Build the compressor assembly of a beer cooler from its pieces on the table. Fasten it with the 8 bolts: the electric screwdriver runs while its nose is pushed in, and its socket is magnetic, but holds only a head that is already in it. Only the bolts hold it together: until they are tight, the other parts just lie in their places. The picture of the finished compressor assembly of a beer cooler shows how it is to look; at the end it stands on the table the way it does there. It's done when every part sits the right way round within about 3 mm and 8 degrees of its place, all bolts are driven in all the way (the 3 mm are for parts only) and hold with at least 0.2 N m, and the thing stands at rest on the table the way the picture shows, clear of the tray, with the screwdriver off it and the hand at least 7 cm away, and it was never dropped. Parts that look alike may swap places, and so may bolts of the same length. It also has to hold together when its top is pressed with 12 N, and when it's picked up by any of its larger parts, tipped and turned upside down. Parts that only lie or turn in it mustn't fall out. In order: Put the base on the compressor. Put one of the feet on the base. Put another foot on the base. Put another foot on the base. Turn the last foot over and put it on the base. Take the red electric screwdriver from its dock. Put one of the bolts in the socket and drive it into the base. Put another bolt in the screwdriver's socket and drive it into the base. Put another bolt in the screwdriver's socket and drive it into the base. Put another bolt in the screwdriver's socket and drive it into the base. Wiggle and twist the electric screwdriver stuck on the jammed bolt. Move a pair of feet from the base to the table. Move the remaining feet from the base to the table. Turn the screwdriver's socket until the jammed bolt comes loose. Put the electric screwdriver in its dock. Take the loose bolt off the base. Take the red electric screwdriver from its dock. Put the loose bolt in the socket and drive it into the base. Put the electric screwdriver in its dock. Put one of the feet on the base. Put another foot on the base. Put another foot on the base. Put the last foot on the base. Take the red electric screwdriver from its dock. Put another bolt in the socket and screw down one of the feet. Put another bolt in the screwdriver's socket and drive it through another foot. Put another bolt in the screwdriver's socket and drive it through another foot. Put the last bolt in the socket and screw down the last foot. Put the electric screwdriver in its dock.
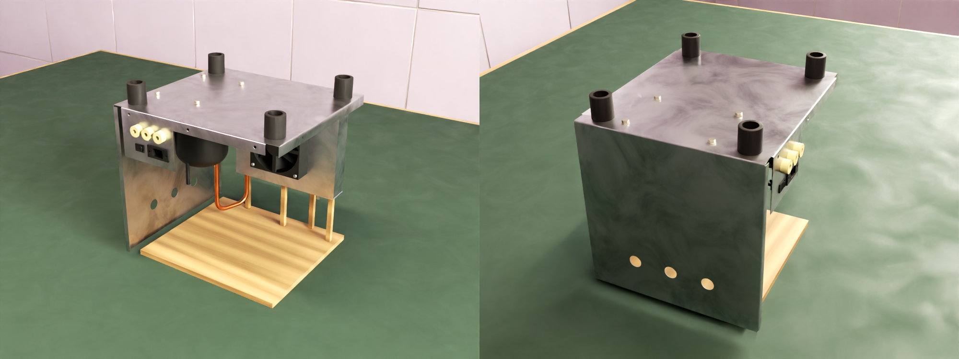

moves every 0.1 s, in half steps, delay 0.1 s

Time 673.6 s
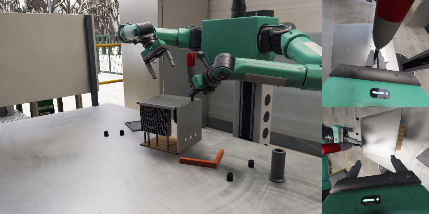C514 R503540560538581456422554532090e454497673 L528560533449556565579501561010e647539481

L496500498501466499500
L496500498501466499500
L496500498501464499500
L496500498501472499500
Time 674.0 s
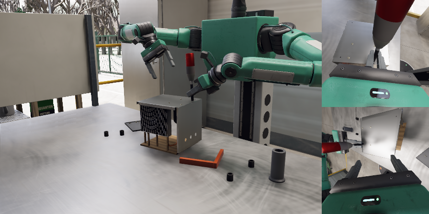C514 R503540560538581456422554532090e454497673 L527560532434556550560500580010e653536481

hold
hold
hold
hold
